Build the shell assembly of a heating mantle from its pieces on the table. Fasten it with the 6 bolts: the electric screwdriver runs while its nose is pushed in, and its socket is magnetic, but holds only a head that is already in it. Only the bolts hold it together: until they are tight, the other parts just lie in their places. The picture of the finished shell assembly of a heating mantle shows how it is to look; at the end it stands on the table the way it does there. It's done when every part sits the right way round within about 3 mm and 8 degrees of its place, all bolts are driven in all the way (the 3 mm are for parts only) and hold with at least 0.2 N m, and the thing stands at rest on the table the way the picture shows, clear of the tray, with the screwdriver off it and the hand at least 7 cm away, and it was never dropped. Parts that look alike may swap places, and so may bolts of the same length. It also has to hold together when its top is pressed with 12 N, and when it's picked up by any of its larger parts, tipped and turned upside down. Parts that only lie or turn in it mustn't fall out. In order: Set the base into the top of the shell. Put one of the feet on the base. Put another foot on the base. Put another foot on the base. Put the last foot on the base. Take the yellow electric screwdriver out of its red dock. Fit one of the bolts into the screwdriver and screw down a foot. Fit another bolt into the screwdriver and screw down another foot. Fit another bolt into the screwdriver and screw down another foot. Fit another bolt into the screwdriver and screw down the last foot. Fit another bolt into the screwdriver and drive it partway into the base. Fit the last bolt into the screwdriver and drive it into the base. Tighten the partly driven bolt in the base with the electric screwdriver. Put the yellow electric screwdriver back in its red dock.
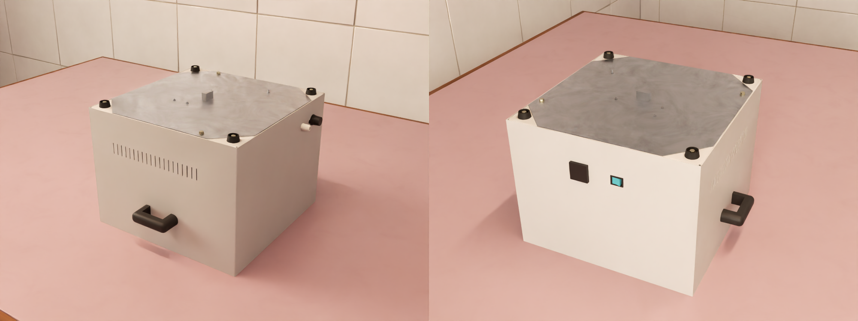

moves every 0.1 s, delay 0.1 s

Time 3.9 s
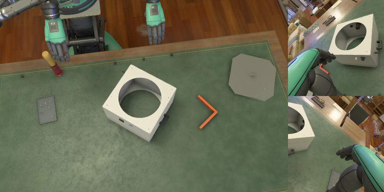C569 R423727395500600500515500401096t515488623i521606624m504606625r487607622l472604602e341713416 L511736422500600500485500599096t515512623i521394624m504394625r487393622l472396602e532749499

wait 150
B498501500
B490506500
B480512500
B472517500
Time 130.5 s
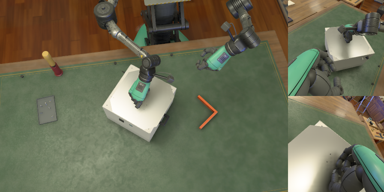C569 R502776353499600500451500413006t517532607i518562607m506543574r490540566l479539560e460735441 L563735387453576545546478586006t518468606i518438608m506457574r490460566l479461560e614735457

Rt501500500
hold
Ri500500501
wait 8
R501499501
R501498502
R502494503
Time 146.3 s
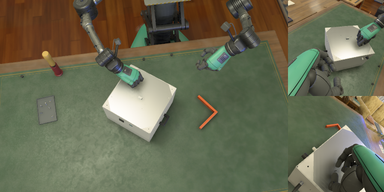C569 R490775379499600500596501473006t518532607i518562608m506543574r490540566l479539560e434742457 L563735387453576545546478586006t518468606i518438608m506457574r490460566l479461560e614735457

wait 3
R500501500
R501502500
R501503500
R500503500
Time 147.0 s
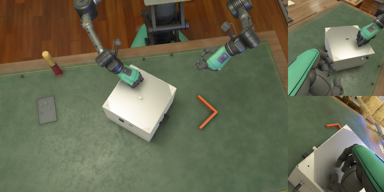C569 R491776379500600500596500473005t518532607i518562608m506543574r490540566l479539560e435742457 L563735387453576545546478586006t518468606i518438608m506457574r490460566l479461560e614735457

R500500500
hold
Ri500500501
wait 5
R499500501
R499499501
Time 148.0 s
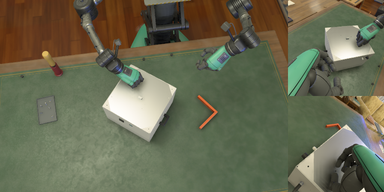C569 R491776379500600500596500473005t518532607i518562608m506543574r490540566l479539560e435742457 L563735387453576545546478586006t518468606i518438608m506457574r490460566l479461560e614735457

hold
R500499499
hold
hold
R500500500
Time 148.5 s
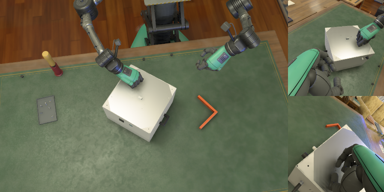C569 R490775378500600500596500473006t518532607i518562608m506543574r490540566l479539560e435742456 L563735387453576545546478586006t518468606i518438608m506457574r490460566l479461560e614735457

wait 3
Ri500500499
hold
Rt500504500i500496500
Rt500502499i500498499m500500499r500500499
Rt500503499i500497499m500500497r500500497l500500497
Rt500502499i500498499
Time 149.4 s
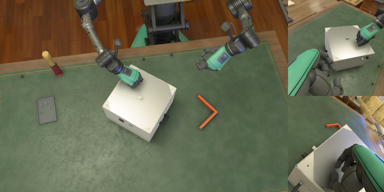C569 R490776378500600500596500473002t518535606i518559607m506543573r490540565l479539559e435742456 L563735387453576545546478586006t518468606i518438608m506457574r490460566l479461560e614735457

R500500500t500502499m500500497r500500497
Ri500499500m500500497r500500497l500500498
Rt500501500i500499500m500500497r500500497l500501498
Rt500501500i500499500m500500497r500501498
R500500501r500501498l500501498
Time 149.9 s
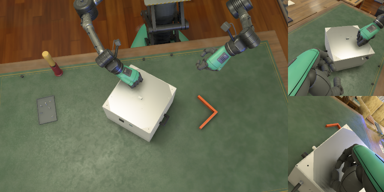C569 R490776378500600500596500473000t518537605i519557607m506543568r490541560l479540555e435742456 L563735387453576545546478586006t518468606i518438608m506457574r490460566l479461560e614735457

Rt500501500i500498500m500501498
Rt500501500r500501499
Rt500501500
R500500500t500502500i500498500
hold
hold
Rt500502499i500498499
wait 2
R500501500t500501500
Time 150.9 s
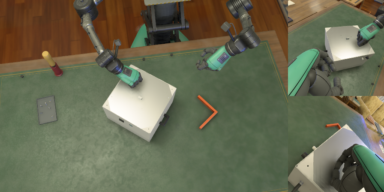C569 R490776378500600500596500473000t518540605i519554607m506544566r490542559l479540554e435742456 L563735387453576545546478586006t518468606i518438608m506457574r490460566l479461560e614735457

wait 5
R498500500
R496500500
R496501500
hold
hold
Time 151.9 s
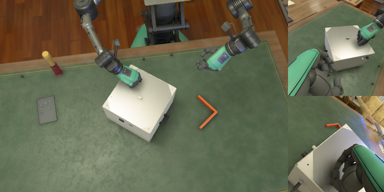C569 R490776378500600500596500473000t518540605i519555607m507544566r490542559l478540554e435742457 L563735387453576545546478586006t518468606i518438608m506457574r490460566l479461560e614735457

hold
Ri500498500
hold
hold
hold
hold
hold
hold
hold
Rt500501500
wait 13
Rt500501500i500499500
Rt500499500i500501500
Rt500498500i500502500
Rt500497500i500503500
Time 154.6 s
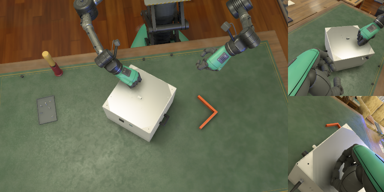C569 R489776378500600500596500473000t518540606i519555606m506544566r490542559l479540554e435742457 L563735387453576545546478586006t518468606i518438608m506457574r490460566l479461560e614735457

Rt500496500i499504500
Rt500493502i499507501m500499503r500499502l500499502
Rt500493502i499507502m500499505r500499504l500499504
R500500500t500493502i499507502m500500506r500499505l500499504
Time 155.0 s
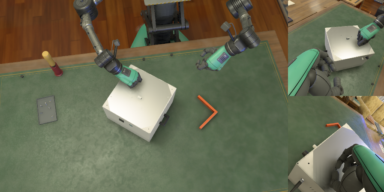C569 R489776378500600500596500473002t518535606i518560607m506543569r490541561l479540555e434742457 L563735387453576545546478586006t518468606i518438608m506457574r490460566l479461560e614735457

Rt500494501i499505502m500500505r500499504l500500504
Rr500500503l500500502
Rl500500502
Rt500503499i500498500m500500499r499500500l501500500
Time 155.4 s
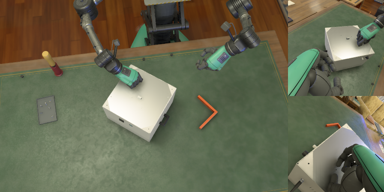C569 R489776378500600500596500473009t518530607i518563607m506543574r490540566l479539559e434742457 L563735387453576545546478586006t518468606i518438608m506457574r490460566l479461560e614735457

Rt500505498i500497499m500500497r500500497l500500497
Rl501500497
Rm500500497r500500497
Rt500501500m500500497r500500497l500500498
Rm500500497l500500498
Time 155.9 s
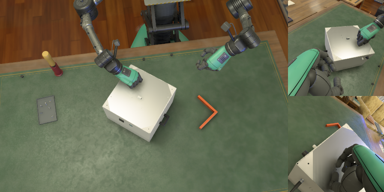C569 R489776378500600500596500473003t518535605i518561606m506543570r490540562l479539556e435742457 L563735387453576545546478586006t518468606i518438608m506457574r490460566l479461560e614735457

Rt500498502i500501502m500500503r500500503l500500502
Rm500500506r500500505l500500504
Rt500498501r500501504
Rm500500502r500500502l500500502
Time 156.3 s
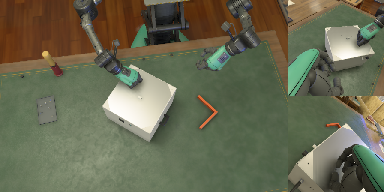C569 R489776378500600500596500473003t518534606i518561607m506543572r490540564l479539557e434742457 L563735387453576545546478586006t518468606i518438608m506457574r490460566l479461560e614735457

Ri499502502m500500501
R500499500
R500493500
R501486499500502500500
R502482496499512500500
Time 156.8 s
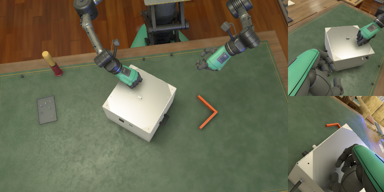C569 R489774378500600500596500473005t518533606i518563609m506543575r490540566l479539559e435741456 L563735387453576545546478586006t518468606i518438608m506457574r490460566l479461560e614735457

R503483493499522500500i500499499
R503487492500528500500
R504493492500531500500
R504496491500532500500
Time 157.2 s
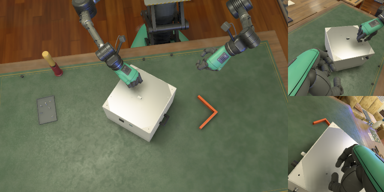C569 R490768376500600500586500449005t518532606i518562608m506543575r490540566l479539559e433740458 L563735387453576545546478586006t518468606i518438608m506457574r490460566l479461560e614735457

R504497490499532500500e498493502
R504497490499532500500
R504497490500532500500
R504498491500532500500
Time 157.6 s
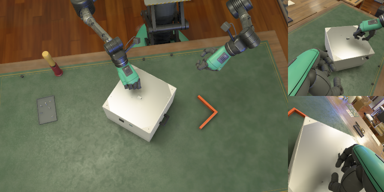C569 R492767371499600500554500416005t518532606i518562608m506543575r490540566l479539559e432737459 L563735387453576545546478586006t518468606i518438608m506457574r490460566l479461560e614734458

R504498490500532500500
R503499490500532500500
R504497490500532501500e517492486
R504497491500532501500
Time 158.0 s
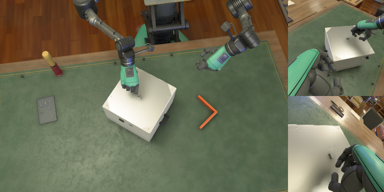C569 R494766367500600500505500400005t518532606i518562608m506543575r490540566l479539559e438735453 L563735387453576545546477586006t518468606i518438608m506457574r490460566l479461560e614734458

R503497491499531501500
R503499492500529500500
R502498493500524500500
R502499496500517501500
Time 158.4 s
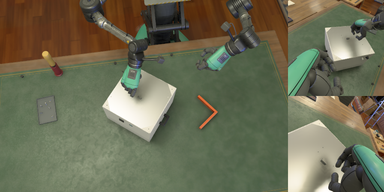C569 R495765363500600500467500406005t518532606i518562608m506543575r490540566l479539559e445733448 L563735387453576545546478586006t518468606i518438608m506457574r490460566l479461560e614734458

R501499498500510501500
hold
R500499500
hold
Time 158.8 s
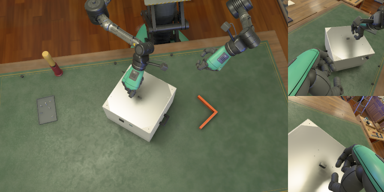C569 R496765362499600500451500413005t518532606i518562608m506543575r490540566l479539559e450733446 L563735387453576545546478586006t518468606i518438608m506457574r490460566l479461560e614734458

hold
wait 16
R501502500
R502506500
R503512501e499502500
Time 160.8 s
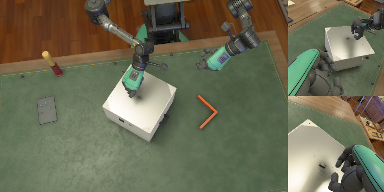C569 R496766362499600500451500413005t518532606i518562608m506543575r490540566l479539559e450733446 L563735387453576545546478586006t518468606i518438608m506457574r490460566l479461560e614734458

R503517501499501500500
R501517500
R500514500
R500510501
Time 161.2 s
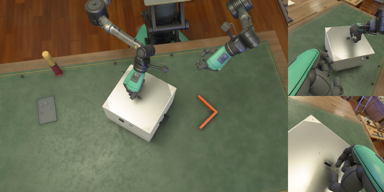C569 R497772362499600499450499413005t518532606i518562608m506543575r490540566l479539559e450735446 L563735387453576545546478586006t518468606i518438608m506457574r490460566l479461560e614735457

R500506501
hold
R500501500
hold
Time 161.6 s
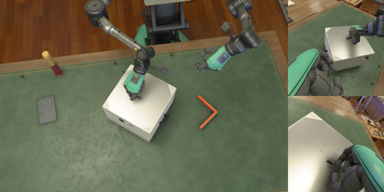C569 R497775362499600499450499413005t518532606i518562608m506543575r490540566l479539559e450736446 L563735387453576545546478586006t518468606i518438608m506457574r490460566l479461560e614735457

hold
hold
R501499500
R502500500
R503500499
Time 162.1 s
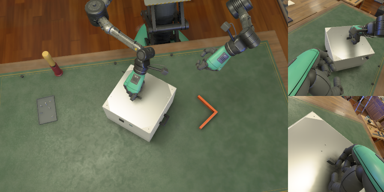C569 R497775362499600499450499413005t518532606i518562608m506543575r490540566l479539559e450736446 L563735387453576545546478586006t518468606i518438608m506457574r490460566l479461560e614735457

R503500499
hold
hold
hold
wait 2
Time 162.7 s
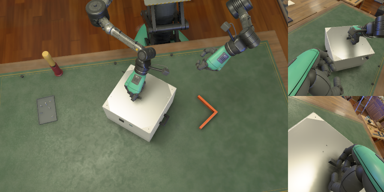C569 R498775362499600499450499413005t518533606i518562608m506543575r490540566l479539559e451736445 L563735387453576545546478586006t518468606i518438608m506457574r490460566l479461560e614735457

Ri500500499
hold
hold
hold
hold
Ri500499500
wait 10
Ri500500501
hold
hold
hold
hold
Ri500500499
hold
R501500500
R502500499
hold
hold
hold
hold
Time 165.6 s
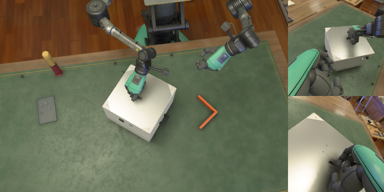C569 R498775361499600499450499413005t518532606i518561608m506543575r490540566l479539559e451736445 L563735387453576545546478586006t518468606i518438608m506457574r490460566l479461560e614735457

hold
hold
hold
hold
hold
hold
Ri500500501
hold
hold
hold
hold
hold
Ri500500499
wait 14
Ri500499500
hold
hold
hold
hold
hold
hold
hold
hold
hold
Ri500501500
hold
hold
hold
Ri500499500
hold
hold
hold
hold
hold
hold
hold
hold
hold
hold
hold
hold
hold
R500497501
R499494501
R499487501
R499481501
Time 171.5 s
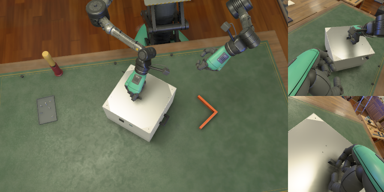C569 R498773361499600499450499413005t518532606i518561608m506543575r490540566l479539559e451735445 L563735387453576545546478586006t518468606i518438608m506457574r490460566l479461560e614735457

R499483501
R500489500
R500495500
R500497500
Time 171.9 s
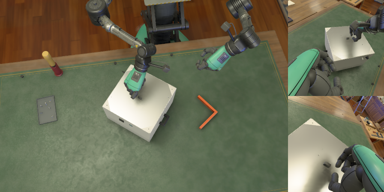C569 R498768362499600499450499413005t518532606i518561608m506543575r490540566l479539559e451734445 L563735387453576545546478586006t518468606i518438608m506457574r490460566l479461560e614735457

hold
hold
hold
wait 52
L497504503499501500500
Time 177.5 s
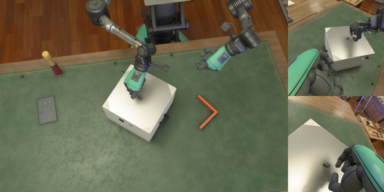C569 R498767362499600499450499413005t518532606i518561608m506543575r490540566l479539559e452733445 L563735387453576545546478586006t518468606i518438608m506457574r490460566l479461560e614735457

L493510506497503499500t500501501i500499500
L485521512495506497500
L477531518492509496500t500501500
L471539523490511496500t500502500i500498500
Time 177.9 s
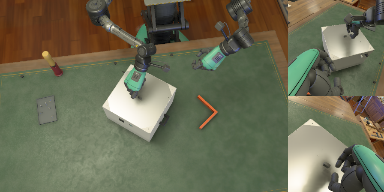C569 R498767362499600499450499413005t518532606i518561608m506543575r490540566l479539559e452733445 L557744391459581543552482583007t518469607i518437608m506457574r490460566l479461560e616743458

L469542526489512496500t500501500i500499500
L469542527489512495500t500503500i500497500
L470541526489512495500t500502500
L470540526489512496500e502524508
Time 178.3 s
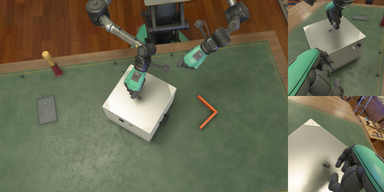C569 R498767362499600499450499413005t518532606i518561608m506543575r490540566l479539559e452733445 L545762401472589535565491575011t518471606i518435608m506457574r490460566l479461560e618758461

L469540526489512496500
L469540527489511495500
L470541527490511495500
L470541527490512495500
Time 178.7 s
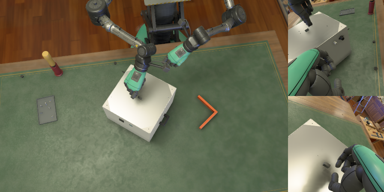C569 R498767362499600499450499413005t518532606i518561608m506543575r490540566l479539559e452733445 L532779412484596524576496565011t518472607i518434608m506457574r490460566l479461560e617767465

L469541527489512496500
L469541527489512496500
L470541527489511496500
L473538525490510496500
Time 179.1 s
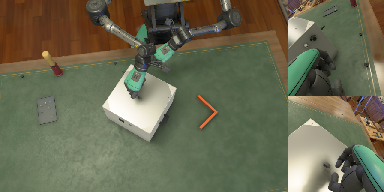C569 R498767362499600499450499413005t518532606i518561608m506543575r490540566l479539559e452733445 L519797422494599511586500551011t518472607i518434608m506457574r490460566l479461560e614775467

L477534522491509496500
L483525516493508497500
L489516511495505498500
L494507506
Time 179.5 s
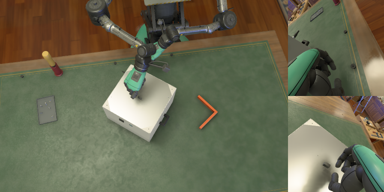C569 R498767362499600499450499413005t518532606i518561608m506543575r490540566l479539559e452733445 L512808429500600501591500541011t518472607i518434608m506457574r490460566l479461560e610779469

L498502503499501500500
hold
hold
hold
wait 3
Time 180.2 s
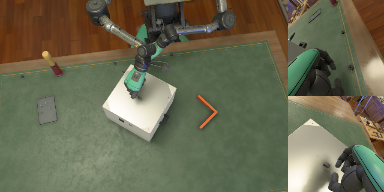C569 R498767362499600499450499413005t518532606i518561608m506543575r490540566l479539559e452733445 L511809429500600500591500540011t518472607i518434608m506456574r490460566l479461560e610779469

hold
L500500500
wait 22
L499500500
L498503501
L495507503e498500500
L491513505
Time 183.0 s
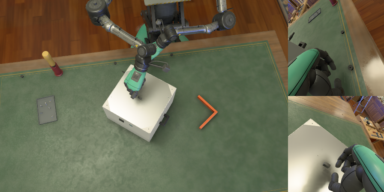C569 R498767362499600499450499413005t518532606i518561608m506543575r490540566l479539559e452733445 L511810430500600500591500540011t518472607i518434608m506457574r490460566l479461560e610779469

L488517506
L487520507
L488518505
L492516504
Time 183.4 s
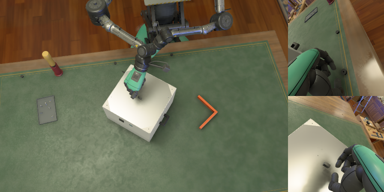C569 R498768362499600499450499413005t518532606i518561608m506543575r490540566l479539559e452733445 L505818432500600500592500540011t518472607i518434608m506457574r490460566l479461560e606782470

L496513502
L498509501
L499506500
hold
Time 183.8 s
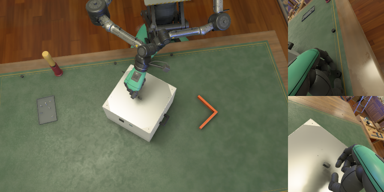C569 R498767362499600499450499413005t518532606i518561608m506543575r490540566l479539559e452733445 L504822432500600500591500540011t518472607i518434608m506457574r490460566l479461560e605783471

L500500501
hold
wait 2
L500501500
L500502500
